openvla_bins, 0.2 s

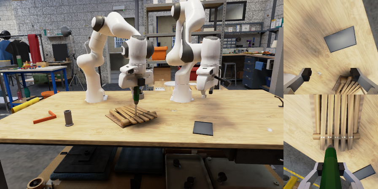R -28 -19 971, -4 92 38, 83 -18 53, 29. L 347 -5 941, 3 96 27, -65 23 -72, 80. Camera 436, -4 -96 -26

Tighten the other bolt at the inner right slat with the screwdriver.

128 129 129 128 128 128 0 128 128 128 128 128 128 255
